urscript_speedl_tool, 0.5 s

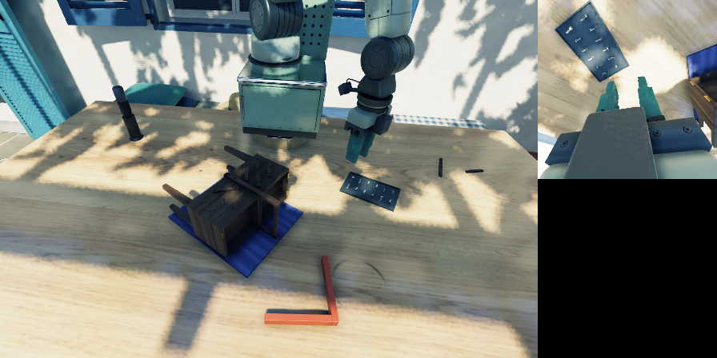R 221 363 508, -1 100 0, -77 -1 -63, 32. Camera 502, 1 66 75, 100 -1 0

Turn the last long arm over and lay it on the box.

speedl(in_tool([0.066, -0.214, 0.034, 0.01, 0.01, 0.74]), a=5)
rq_move(158)
